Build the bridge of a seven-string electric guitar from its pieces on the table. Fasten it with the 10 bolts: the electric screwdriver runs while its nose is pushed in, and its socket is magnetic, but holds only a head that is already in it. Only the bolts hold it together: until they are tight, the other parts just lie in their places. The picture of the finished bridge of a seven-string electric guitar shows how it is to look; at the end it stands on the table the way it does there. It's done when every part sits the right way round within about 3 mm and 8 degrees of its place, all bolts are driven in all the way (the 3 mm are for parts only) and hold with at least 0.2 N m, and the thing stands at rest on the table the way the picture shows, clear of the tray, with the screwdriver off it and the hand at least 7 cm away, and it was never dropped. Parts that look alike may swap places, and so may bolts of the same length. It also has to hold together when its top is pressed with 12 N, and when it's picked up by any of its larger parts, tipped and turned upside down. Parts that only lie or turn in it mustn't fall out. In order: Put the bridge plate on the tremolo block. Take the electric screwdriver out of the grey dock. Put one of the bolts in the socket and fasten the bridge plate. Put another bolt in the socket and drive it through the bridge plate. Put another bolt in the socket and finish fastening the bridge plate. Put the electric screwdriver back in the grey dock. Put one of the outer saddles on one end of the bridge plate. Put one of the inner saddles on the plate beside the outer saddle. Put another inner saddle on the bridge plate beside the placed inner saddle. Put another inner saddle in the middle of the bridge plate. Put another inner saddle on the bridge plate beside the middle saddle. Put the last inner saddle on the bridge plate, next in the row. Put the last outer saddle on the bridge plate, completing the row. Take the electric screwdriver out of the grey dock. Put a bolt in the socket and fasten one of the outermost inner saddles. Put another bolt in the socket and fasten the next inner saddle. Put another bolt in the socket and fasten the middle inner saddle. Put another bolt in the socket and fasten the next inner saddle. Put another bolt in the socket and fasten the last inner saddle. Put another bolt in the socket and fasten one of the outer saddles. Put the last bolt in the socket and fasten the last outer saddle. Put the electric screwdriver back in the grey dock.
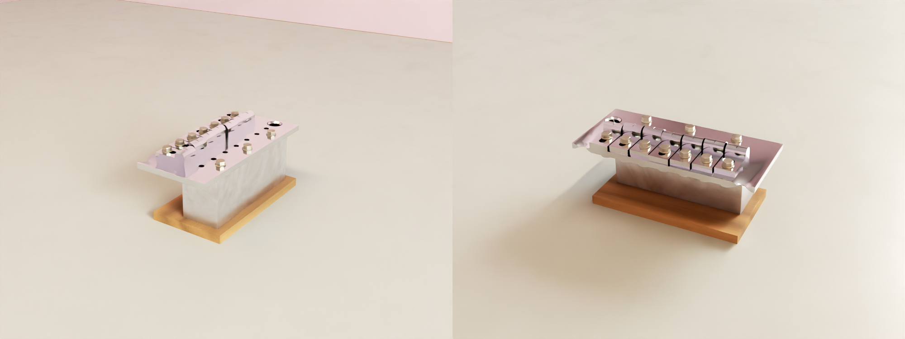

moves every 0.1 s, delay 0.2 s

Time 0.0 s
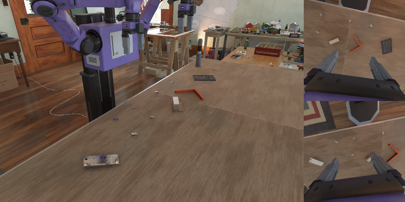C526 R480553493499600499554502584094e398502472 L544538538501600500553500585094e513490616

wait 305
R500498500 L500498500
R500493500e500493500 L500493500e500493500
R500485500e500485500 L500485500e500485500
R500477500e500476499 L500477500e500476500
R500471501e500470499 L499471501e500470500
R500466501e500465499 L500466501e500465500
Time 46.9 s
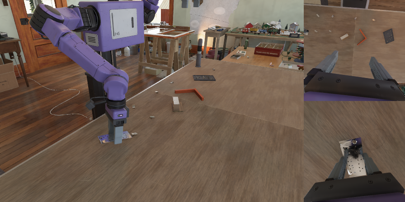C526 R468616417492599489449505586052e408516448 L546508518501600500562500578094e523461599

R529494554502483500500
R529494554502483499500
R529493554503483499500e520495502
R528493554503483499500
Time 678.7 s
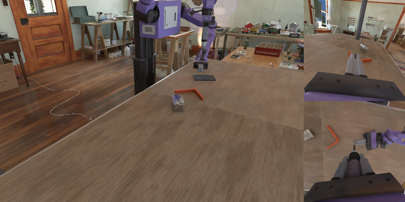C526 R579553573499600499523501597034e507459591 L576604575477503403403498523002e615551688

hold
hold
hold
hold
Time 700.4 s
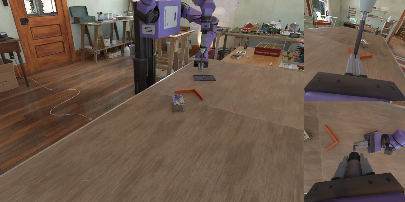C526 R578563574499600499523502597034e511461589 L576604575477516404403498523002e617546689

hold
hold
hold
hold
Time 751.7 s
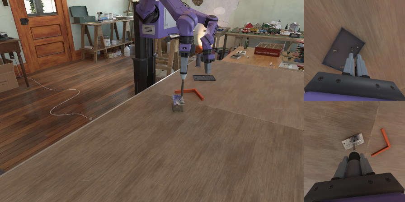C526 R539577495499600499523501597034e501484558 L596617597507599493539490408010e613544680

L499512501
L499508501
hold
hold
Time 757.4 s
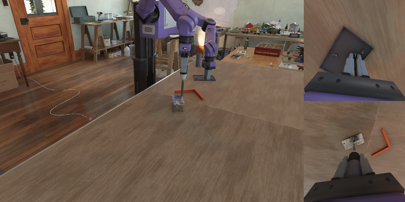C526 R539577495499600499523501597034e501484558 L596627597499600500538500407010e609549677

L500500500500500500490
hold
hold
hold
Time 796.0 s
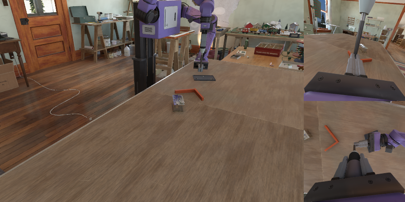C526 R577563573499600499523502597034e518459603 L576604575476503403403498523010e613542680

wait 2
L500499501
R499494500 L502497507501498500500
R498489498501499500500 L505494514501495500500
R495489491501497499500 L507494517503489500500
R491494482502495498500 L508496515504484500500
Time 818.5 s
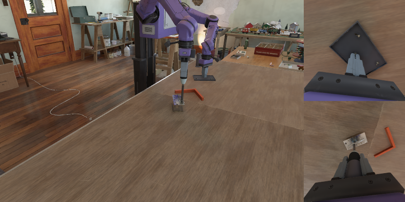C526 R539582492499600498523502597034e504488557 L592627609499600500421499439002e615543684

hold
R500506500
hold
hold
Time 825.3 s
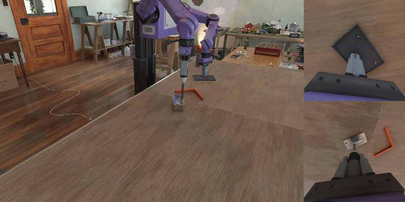C526 R539576491499600499523501597034e503485558 L593623607507600495422502438002e617540685

R511481523501500498500 L499492490485497485500
R515488530502500497500 L499493488484498486500
R518491535502500497500 L499493487484499486500
R518490538502500497500 L499492487483499487500
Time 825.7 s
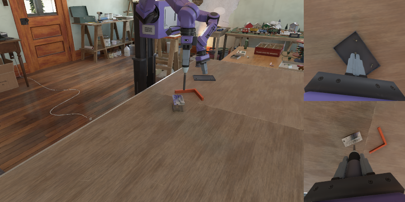C526 R542568499501600499523500597034e501478563 L593620604526594477425505434002e617538685

R518489539502500497500 L498492488483500487500
R518490539 L497493488482501488500
R518492538502500498500 L496492487482503489500
R519492538 L496492486482504490500
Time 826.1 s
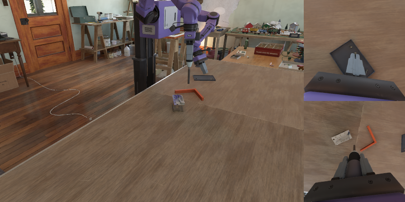C526 R548565511504600501523498597034e501473568 L592618600539583461426504433002e617538684

R519491538 L496491486481505491500
R519490538501500499500 L495491487481506491500
R519491538 L494491487481507492500
R519492537501500500500 L493491487482509492500
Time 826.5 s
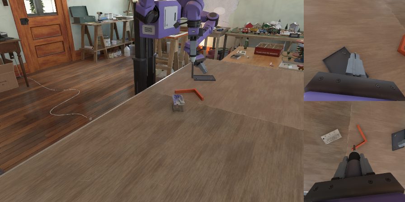C526 R555562526506600502523496597034e502466576 L590615595547564439422497437002e615539682

R518492536 L492491486482510493500
R517492536 L492491486483511494500
R518491536500499501500 L492491486484513495500
R518491537 L492491487484514495500
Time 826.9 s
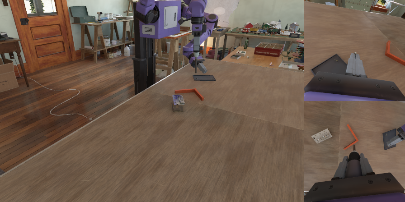C526 R562559539506600503523496597034e504462584 L588612590543544422415491448002e615542682

R518491537500499502500 L491491487485515495500
R518491537 L490492487487516496500
R517491536500500502500 L490491487488518496500
R516491535499500502500 L490492488490519496500
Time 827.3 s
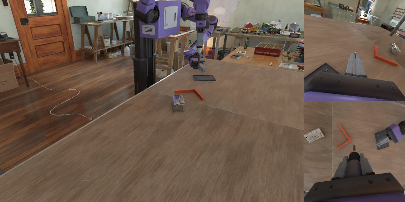C526 R568557551504600503522497597034e507459589 L585609586532528410407489464002e615545684

R515492534499500502500 L490492488491519496500
R514493531499500502500 L489492488493520497500
R513494526499500502500 L488492488495520497500
R511495521499500502500 L488493488497521496500
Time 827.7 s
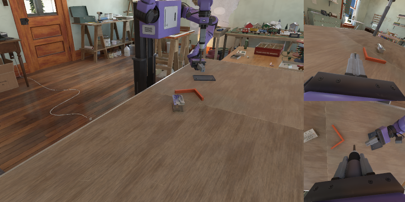C526 R574554565501600501522499597034e511457599 L581606581508514401401491491002e616545685

R509496517499500502500 L488494488498520495500
R507497514499500501500 L488495489500520495500
R504497510 L491496491500515496500
L495498495501509497500
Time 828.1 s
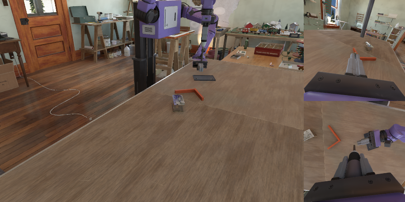C526 R578553572499600500523501597034e513457604 L577604576483511402401496516002e616541683

hold
hold
R500499500
hold
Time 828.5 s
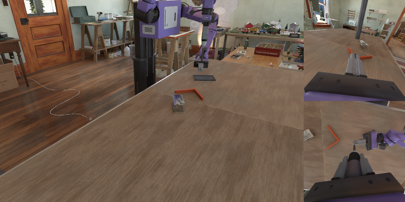C526 R579552573499600499522501597034e513457605 L576604575476512404403499524002e615539682

hold
L500500501500500500509
hold
hold
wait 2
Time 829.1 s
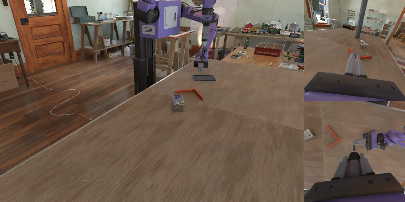C526 R579552573499600499522501597034e514457605 L576604575476512404403499524002e615539682

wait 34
R499501501
R498508501
R497516501
R497521501
R498521501
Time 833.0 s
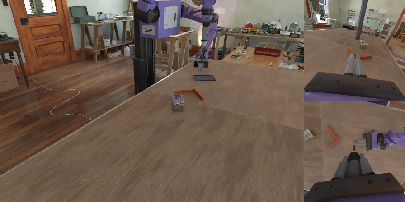C526 R578554574499600499522501597034e514457604 L576604575476512404403499524002e615539682

R498515501
R499509501
R499504501 L500499500
R500503500
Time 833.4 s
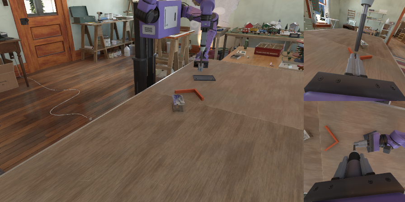C526 R578562574499600499522501597034e517459603 L576604575476512404403499524002e615539682

R500503500
R500504500
R500505501
R499505501
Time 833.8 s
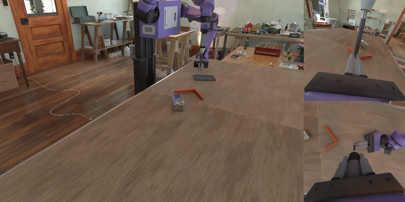C526 R578563574499600499522501597034e518459603 L577604575476513404403499524003e615539682

R499504501 L499497500
hold
hold
hold
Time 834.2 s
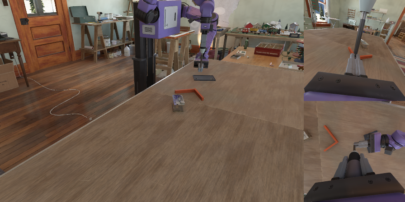C526 R578564574499600499522501597034e518459603 L576604575476513404403499524003e615539682

R500499501
R500497501
R500497501
hold
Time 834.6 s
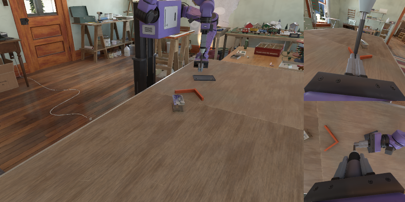C526 R578563573499600499522502597034e518459603 L576604575476513404403499524003e615539682

hold
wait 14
R500497501
R500492501e499498504
R500486501 L500499499496499501500
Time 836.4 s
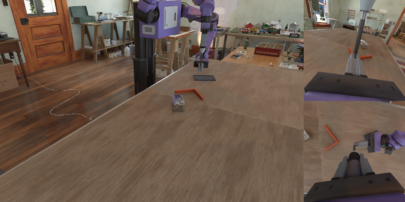C526 R578563573499600499522502597034e518459603 L576604575476513404403499524003e615539682

R501481500 L500500498492499502500
R502478500 L499501499491499503500
R503478499499500500500
R502483499
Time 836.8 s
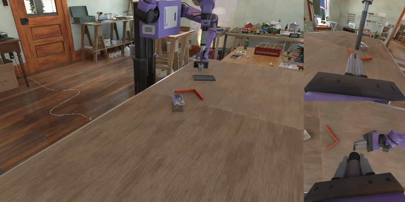C526 R578557574499600499522501597034e516457605 L576604574477505403403498523002e614543682

R501490500 L500500500
hold
hold
hold
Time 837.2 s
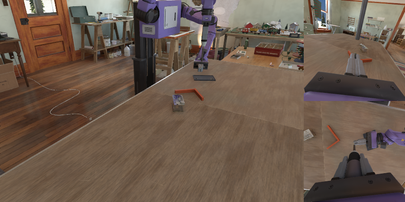C526 R579553573499600499523502597034e514457606 L576604574477503403403498523002e614544682

R500499500
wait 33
R500502500
R499510501
R498517501
R498521501
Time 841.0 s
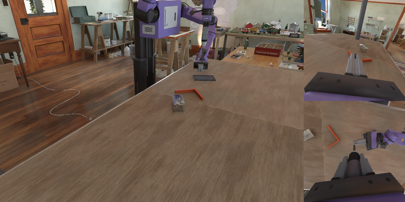C526 R579553573499600499523502597034e514457606 L576604574477503403403498523002e614544682

R498518500
R498512501
R499506501
R499503501
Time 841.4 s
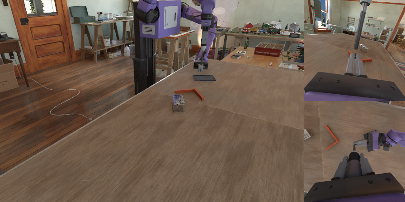C526 R578560573499600499523502597034e517458604 L576604574477503403403498523002e614544682

R499503500 L500499501
R499504500
R499504500
R500505500
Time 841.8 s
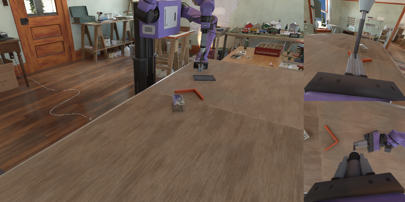C526 R578563574499600499522502597034e518459604 L576604575477503403403498523002e614544682

hold
hold
hold
R499502501
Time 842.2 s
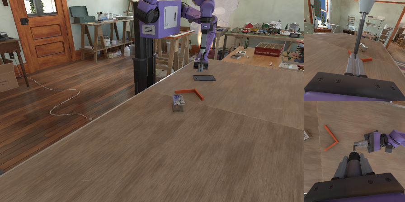C526 R578564573499600499522502597034e519459604 L576604575477504403403498523003e614544682

R499501501
R499498501
R499496500
hold
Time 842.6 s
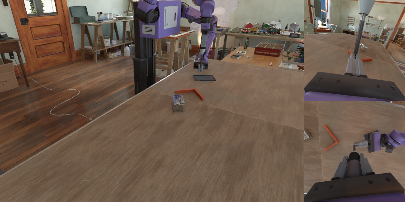C526 R578564573499600498522502597034e519459604 L576604575477504403403498523003e614544682

hold
L500500500
R500499501
hold
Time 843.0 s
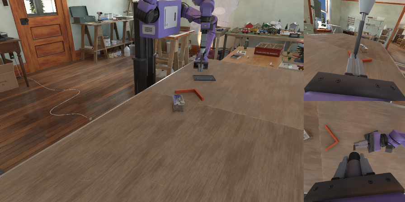C526 R578563573499600499523502597034e518459604 L576604575477503403403498523002e614544682

hold
hold
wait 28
L500500500500500500514
hold
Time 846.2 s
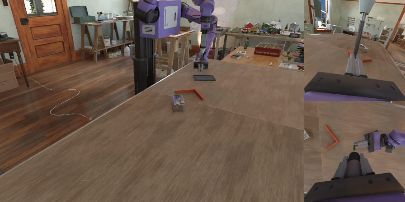C526 R578563573499600498522502597034e518459604 L576604574477503403403498523002e614544682

hold
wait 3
R499497498 L500499503500500499500
R496492493501498500500 L502495510499499498500
R492490483503495499500 L504493514499496495500
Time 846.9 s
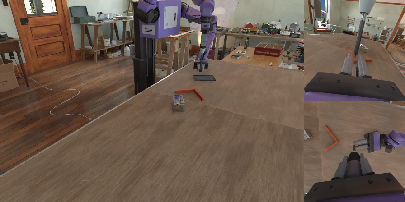C526 R578563573499600499522502597034e518459604 L576604574477503403403498523016e614544682

R486494469504492498500 L505494513498492492500
R480500457504490497500 L505496508497489488500
R477506450504490496500 L506498505497486486500
R477507448503491496500 L508499504498485485500
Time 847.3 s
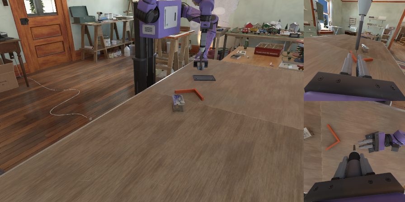C526 R574561566500600502516498599034e513459595 L578602579483503401402506517016e616543686

R477508450502493496500 L510500505499485484500e499511506
R477507451501495496500 L511501506500485484497
R476507451500496497500 L510502506502485484509
R476507450499498497500 L510503505504485485497
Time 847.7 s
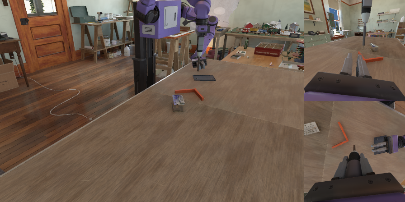C526 R567563549504600507505493600034e507462584 L580602580500502400403522501016e616546687

R476508449498500498500 L510503504505486485500
R477508449498502498500 L510502504506486485500
R477508449497503499500 L510502505507486485500
R477508449497504500500 L510503505508486486500
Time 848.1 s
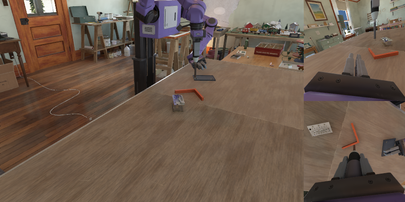C526 R557567528508599506502493600034e501469571 L584603582521505402411543484010e615549687

R476508449497506502500 L510503505509486486500
R475507448497507503500 L511503505511487486500
R475507449497509504500 L511503505512487487500
R477506452497509505500 L511503506513488488500
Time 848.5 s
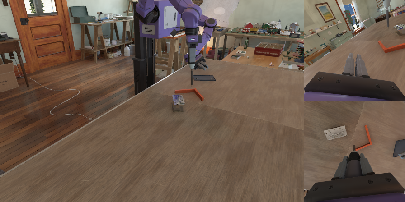C526 R549570510508600503508496600034e500477563 L588604583539510408425561475010e613549684

R480506458497509505500 L510504506514488489500
R484506467498508505500 L510504506515489489500
R490508479498506504500 L510504506516489490500
R495508489 L509504506517490491500
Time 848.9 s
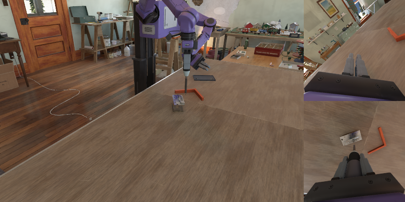C526 R541573494502600500517499598034e502483559 L591605585552516416437574475010e611548681

R499505497 L509504506518491492500
L508504506518492493500
L508503507519493493500
L507504507520493494500
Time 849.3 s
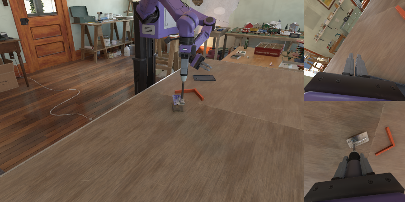C526 R538577488499600499522501597034e504488556 L595607587566527430451586487010e608545675

L508504507520494495500
L508505506520495497500e496495494
L508505507521496498500
L507505506521496499500
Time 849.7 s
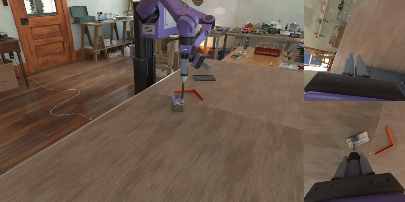C526 R538577488499600499522501597034e504488556 L598608589573538443458590506010e607542672

L506504506521497499500
L506504506521498500500
L506504506522500502500
L506504507522501503500
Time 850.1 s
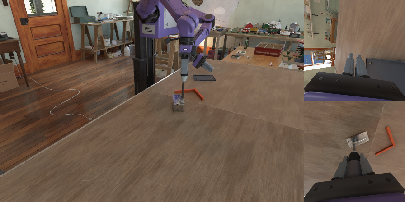C526 R539577488499600499522502597034e504488556 L601610592576550458458587528010e605540670

L506504506521501504500
L505504506521502504500
L505505506520502505500
L505505506520503506500
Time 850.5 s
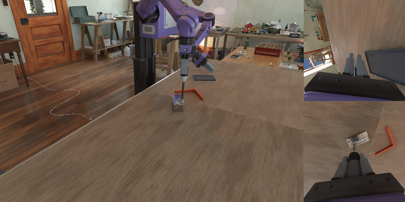C526 R539577488499600499522501597034e504488556 L603611594574562473456574550010e605538669

L505505506520504507500
L505505506520505508500
L505504505519506509500
L504504505518506510500e501502501
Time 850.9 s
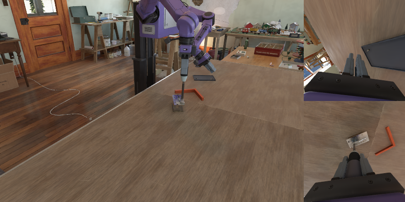C526 R538577488499600499522501597034e504488556 L605612595569571486454558567010e604537668

L503504505517506511500
L503505506517507511500
L502505505516508512500
L501506505515509512500
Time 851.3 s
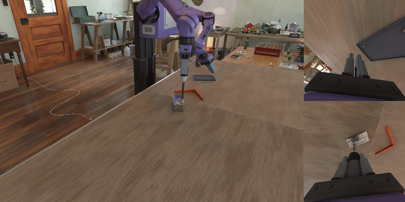C526 R538577488499600499522501597034e504488556 L606614597557582500454532583010e604537668

L499507504514509513500
L499508503512508512500
L499511501509506509500
L500511501
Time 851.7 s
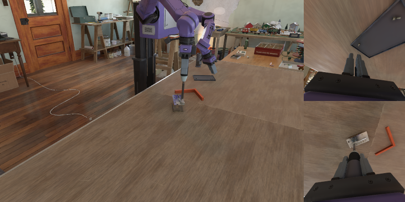C526 R539577488499600499522501597034e504488556 L607616598545589511461508592010e603538667

hold
hold
L500500501500500500500
hold
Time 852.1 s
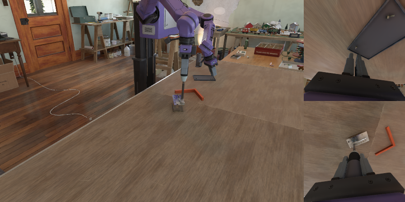C526 R539577488499600499522501597034e504488556 L607619598540590515464500593010e601540666

hold
hold
hold
hold
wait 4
